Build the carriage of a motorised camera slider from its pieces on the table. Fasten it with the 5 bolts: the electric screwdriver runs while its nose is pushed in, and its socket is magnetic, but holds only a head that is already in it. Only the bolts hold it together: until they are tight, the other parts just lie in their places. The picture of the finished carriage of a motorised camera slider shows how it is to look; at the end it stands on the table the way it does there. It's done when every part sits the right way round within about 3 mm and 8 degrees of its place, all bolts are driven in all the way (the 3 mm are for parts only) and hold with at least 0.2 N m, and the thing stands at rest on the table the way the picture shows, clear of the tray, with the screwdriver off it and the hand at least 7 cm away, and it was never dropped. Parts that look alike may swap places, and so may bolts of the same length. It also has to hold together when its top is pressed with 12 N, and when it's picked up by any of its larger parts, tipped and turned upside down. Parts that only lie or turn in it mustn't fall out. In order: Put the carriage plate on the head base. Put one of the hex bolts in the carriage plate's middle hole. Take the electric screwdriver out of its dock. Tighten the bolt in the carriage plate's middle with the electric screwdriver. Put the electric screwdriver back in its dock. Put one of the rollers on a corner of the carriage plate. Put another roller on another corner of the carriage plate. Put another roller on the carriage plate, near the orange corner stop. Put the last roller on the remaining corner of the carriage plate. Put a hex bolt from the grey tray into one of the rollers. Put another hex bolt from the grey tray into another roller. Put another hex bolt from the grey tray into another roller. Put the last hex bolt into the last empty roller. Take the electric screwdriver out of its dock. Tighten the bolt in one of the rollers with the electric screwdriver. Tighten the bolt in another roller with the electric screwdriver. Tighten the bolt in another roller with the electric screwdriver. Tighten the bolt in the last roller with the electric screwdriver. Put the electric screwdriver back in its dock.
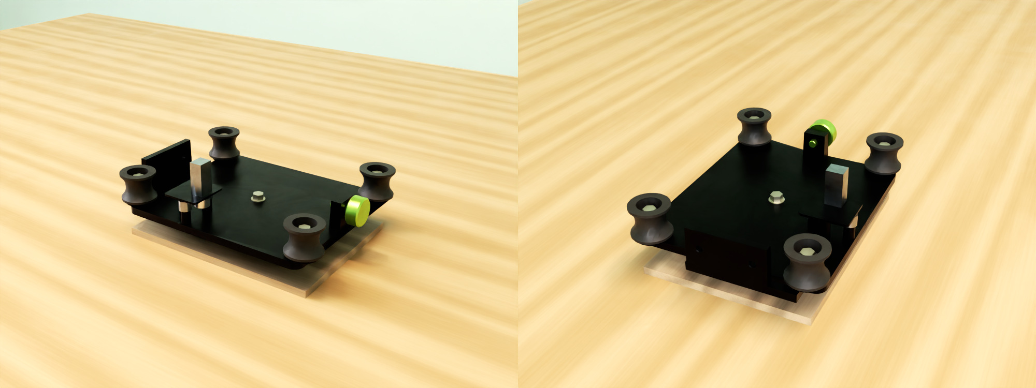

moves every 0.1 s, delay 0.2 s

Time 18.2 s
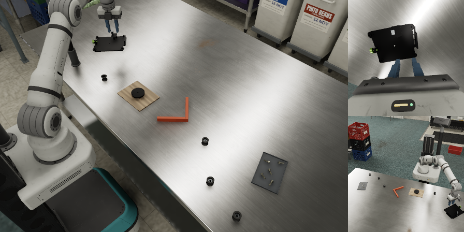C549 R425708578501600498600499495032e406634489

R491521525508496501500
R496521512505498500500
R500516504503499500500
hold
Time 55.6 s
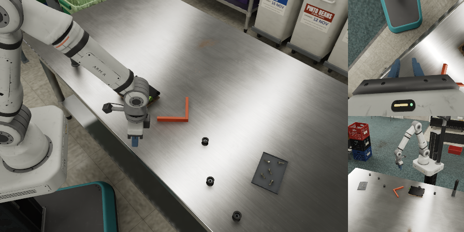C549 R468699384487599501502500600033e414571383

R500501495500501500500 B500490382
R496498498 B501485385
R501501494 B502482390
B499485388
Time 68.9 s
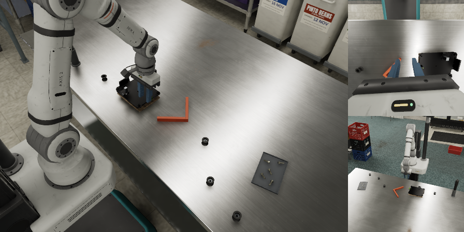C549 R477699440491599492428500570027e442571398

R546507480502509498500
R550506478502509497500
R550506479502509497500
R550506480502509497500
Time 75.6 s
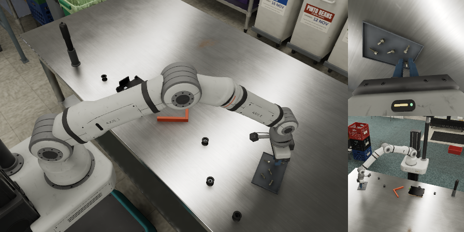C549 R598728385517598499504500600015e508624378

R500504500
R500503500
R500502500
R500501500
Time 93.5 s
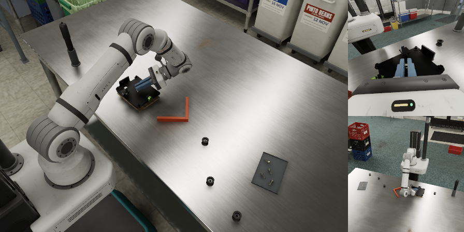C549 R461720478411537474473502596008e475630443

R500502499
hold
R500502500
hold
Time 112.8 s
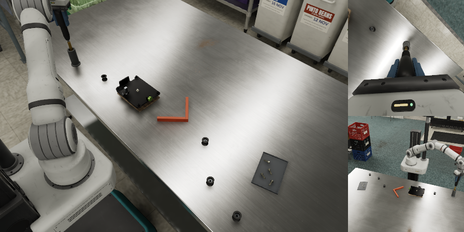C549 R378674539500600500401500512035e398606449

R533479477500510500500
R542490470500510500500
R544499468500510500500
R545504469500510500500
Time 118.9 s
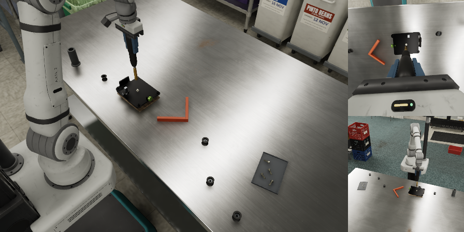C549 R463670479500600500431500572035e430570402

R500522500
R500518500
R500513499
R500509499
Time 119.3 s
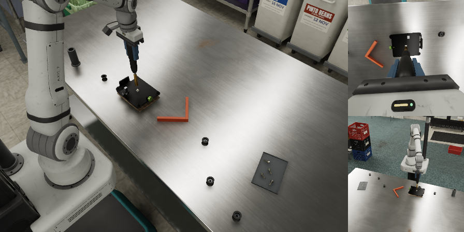C549 R463679479500600500431500572035e432572406

R500504499
R500501500
hold
hold
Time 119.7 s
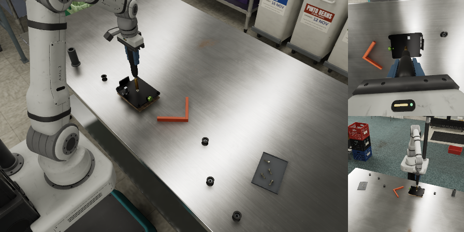C549 R463683479500600500431500572035e432573407

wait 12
R500500499
R500501499
R500503500
R500504500
R500504500
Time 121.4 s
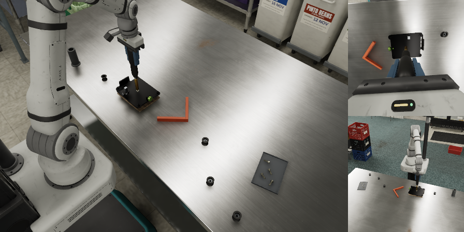C549 R463684478500600500431500572035e433573407

R500505500
hold
hold
hold
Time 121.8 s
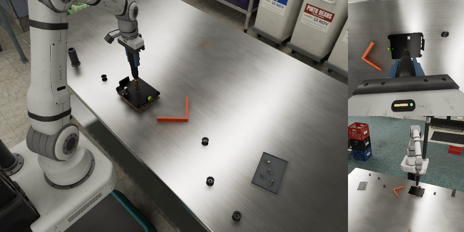C549 R463685479500600500431500572035e433573408

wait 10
R500503500
hold
R500503500
R500503500
R500504500
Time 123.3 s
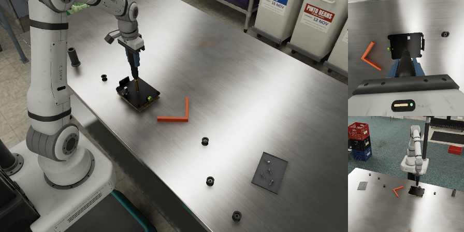C549 R463686479500600500431500572035e433573409

hold
R500504500
hold
hold
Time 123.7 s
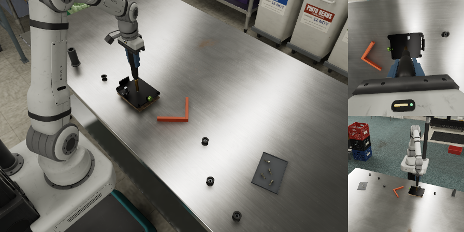C549 R463686479500600500431500572035e433574409

R500504500
hold
hold
hold
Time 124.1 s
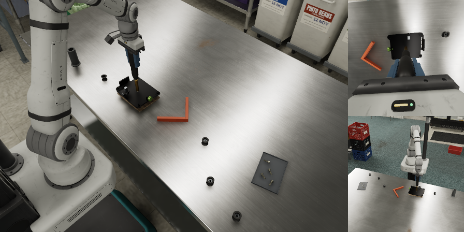C549 R463686479500600500431500572035e433574409

hold
hold
hold
hold
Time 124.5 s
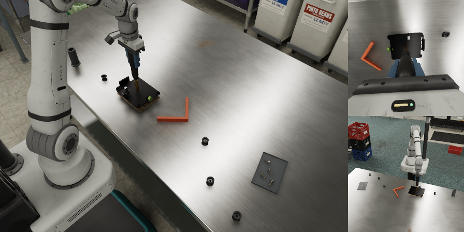C549 R463686479500600500431500572035e433574409

hold
hold
hold
hold
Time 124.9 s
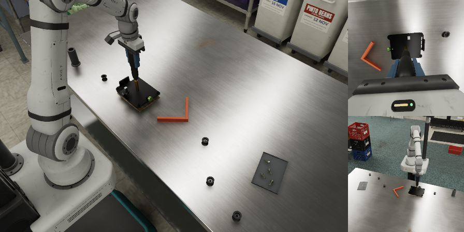C549 R463687479500600500431500572035e433574409

R500503500
R500504500
R500504500
R500504500
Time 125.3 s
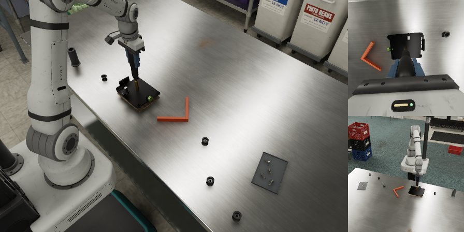C549 R463687479500600500431500572035e433574409

R500504500
R500504500
R500505500
hold
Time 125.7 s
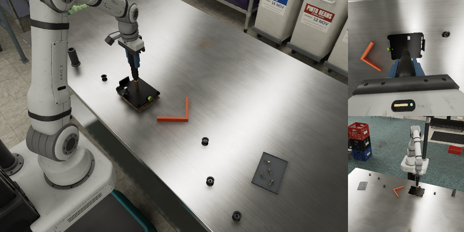C549 R463687479500600500431500572035e433574409

hold
hold
R500504500
R500505500
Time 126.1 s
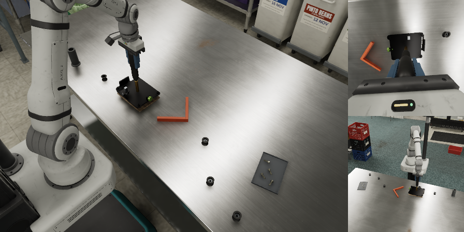C549 R463688479500600500431500572035e434574410

hold
hold
R500505499
hold
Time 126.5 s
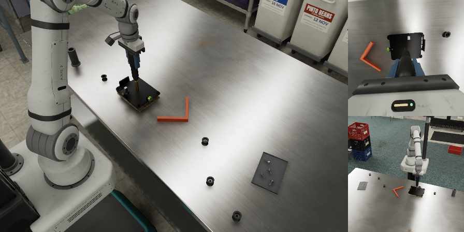C549 R463688479500600500431500572035e434574410

hold
R500505500
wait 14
R500504500
R500501500500497500500
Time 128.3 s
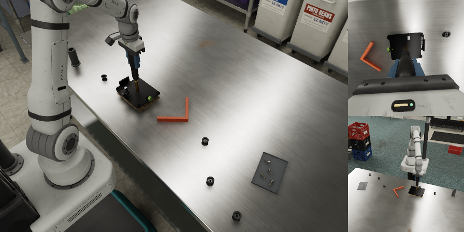C549 R463688479500600500431500572035e434574410

R500491500500495500500
R500464499
R499443499
R499454499
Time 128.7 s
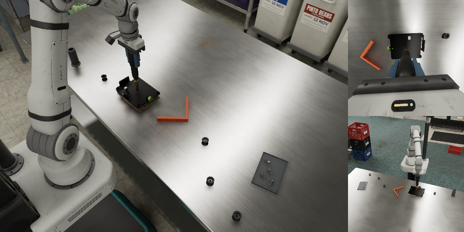C549 R463682479500600500428500569035e432573407

hold
hold
hold
hold
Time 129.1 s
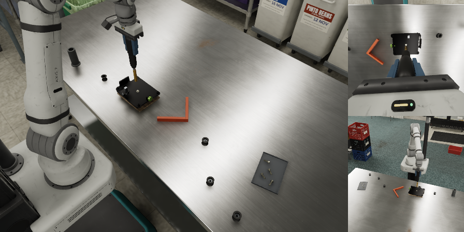C549 R463671479500600500428500569035e430570402

hold
R500499500
hold
hold
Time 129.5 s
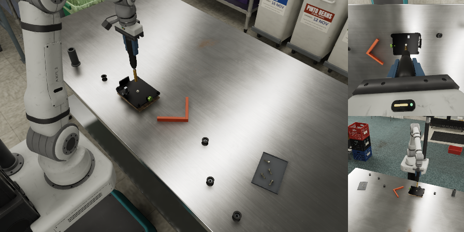C549 R463671479500600500428500569035e430570402

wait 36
R498498501
R491498506500498500500
R482498512500495500500
R470497520500493500500
R462495525500491500500
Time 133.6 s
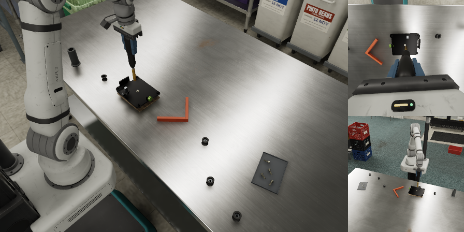C549 R459671481500600500425500567035e429571403

R458496528500490500500
R458498529500490500500
R458498529500490500500
R458498528500490501500
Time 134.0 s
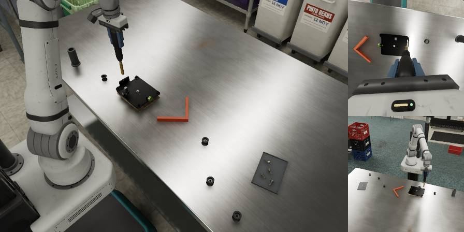C549 R443670493501600500417501556035e425573410

R457497528501490501500
R456497530501490500500
R456497530500490500500
R457497529500490500500
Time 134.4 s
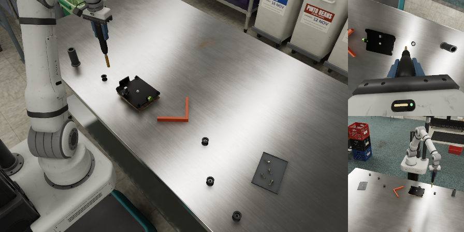C549 R425669505501600500410500543035e419577419

R457497529500490501500
R455497529501490501500
R454498531501490500500
R455499531500489500500
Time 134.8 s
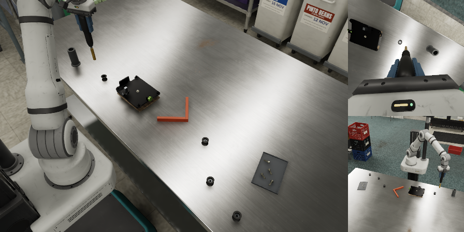C549 R409668517500600500405500531035e414582426

R457499530500489500500
R460499529500490501500
R463498526501491501500
R468498523501492500500
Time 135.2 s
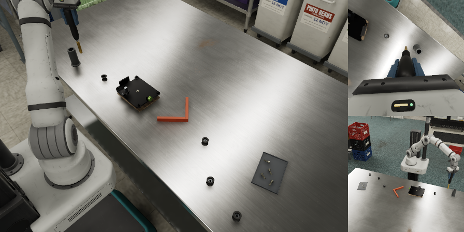C549 R389668531500600500401500515035e404595441

R476498517500495500500
R484497511500497500500
R492498505
hold
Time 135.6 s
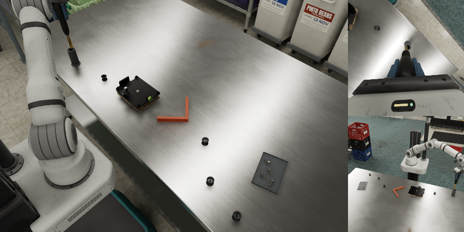C549 R378668539500600500400500506035e399606449

hold
hold
hold
hold
hold
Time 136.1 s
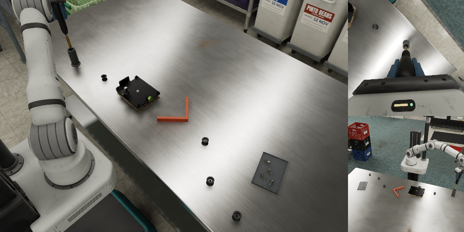C549 R378668539500600500400500506035e398606449

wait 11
R500503499
R499510499500499500500
R499519499
R500525500
R500526500
R500525500
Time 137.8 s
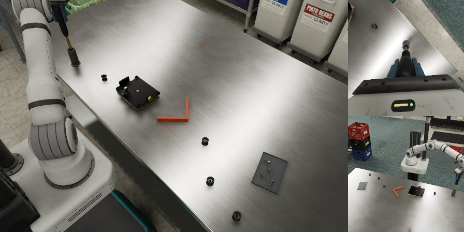C549 R377674539500600500400500505035e398607449

R500524500
R500522500
R500519499
R500515499
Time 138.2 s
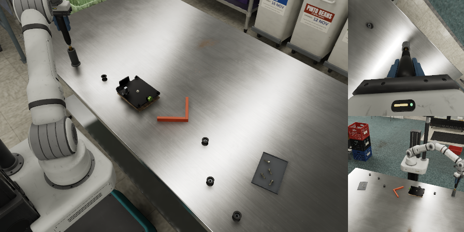C549 R377685540500600500400500505035e398609451

R500510499
hold
R500499500
hold
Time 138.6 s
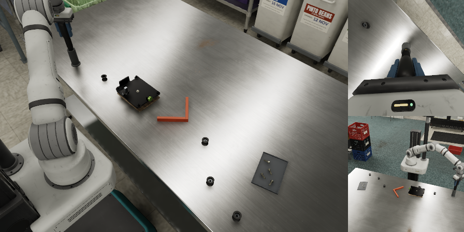C549 R377691539500600500400500505035e397610451

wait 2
R500499500
R500500500
R500501500
R500501499
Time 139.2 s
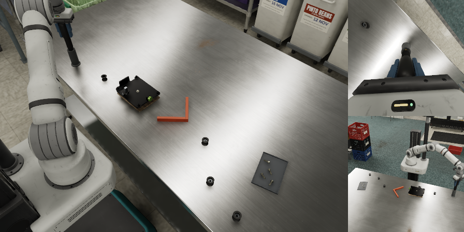C549 R377691540500600500400500505035e397610452

R500501499
hold
R500501500
R500501500500500500522
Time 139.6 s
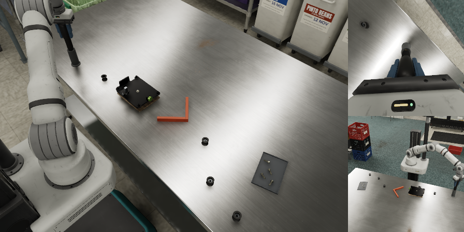C549 R377692539500600500400500505035e397611452

R500499500
hold
hold
hold
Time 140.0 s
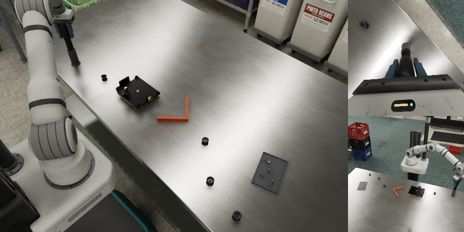C549 R377693539500600500400500505046e397611452

hold
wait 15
R500493500
R500483500
R500473500
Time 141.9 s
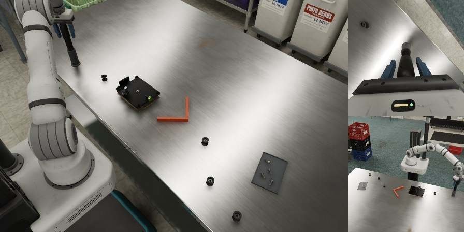C549 R377692539500600500400500505057e397611452

R500468500
R499467500
R500467500500500500488
R501466499500501500500
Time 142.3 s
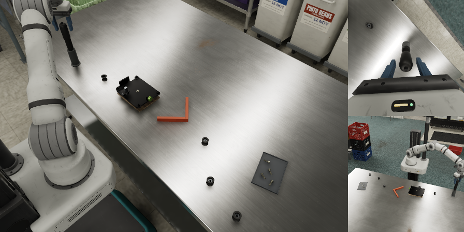C549 R377679540500600500400500505057e398608450

R504466498500502500500
R514484491500504500500
R526510483500506500500
R532528477500506500500
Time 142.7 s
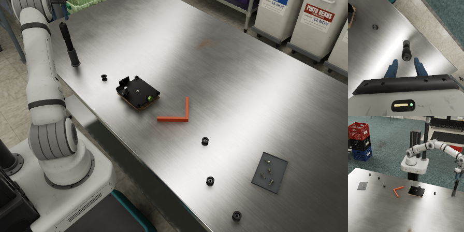C549 R379668538500600500400500508045e399604447

R532534476500506500500
R531536476500505500500
R532536477500505500500
R531536477500505500500
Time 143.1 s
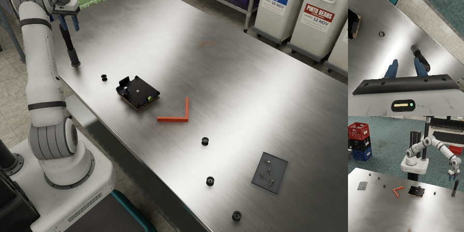C549 R393681528500600500401500517045e406594440

R530536478499506500500
R530536479499506500500
R531536480500505499500
R531536478500505499500
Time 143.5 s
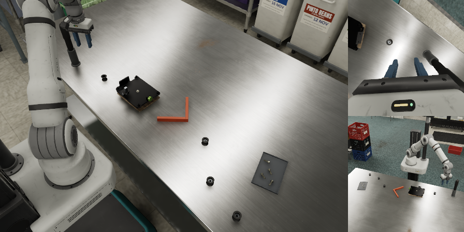C549 R404694520500600500403500524045e410592438

R529537477500505500500
R524538481500505500500
R517538487500505500500
R509532493
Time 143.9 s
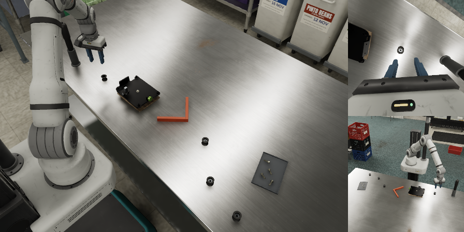C549 R417712510500600500405500532045e417593439

R504523497500502500500
R501513499
hold
hold
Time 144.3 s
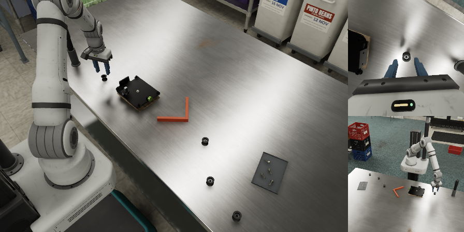C549 R420722508500600500406500535045e418596443

hold
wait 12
R499505500
R499513500
R499517500
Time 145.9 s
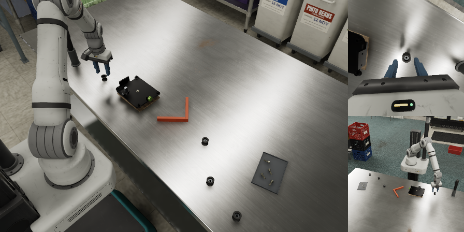C549 R420723508500600500406500535045e418597444

R500516500
R500513499
R500509500
R500505500
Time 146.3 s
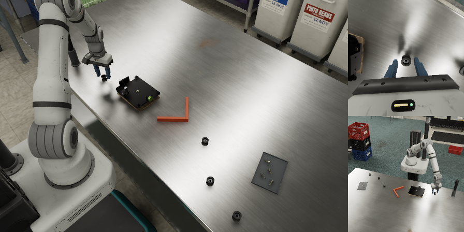C549 R419729508500600500406500535045e418600446

hold
hold
R500499500500500500460
R500499500500500500460
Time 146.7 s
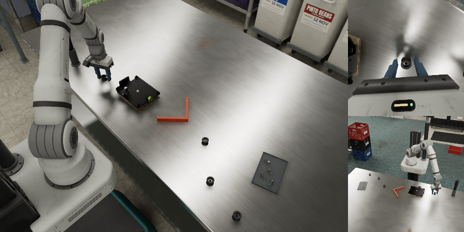C549 R419731508500600500406500535045e418602447

R500500500500500500460
R500500499500500500460
R500500499500500500467
R500500500
hold
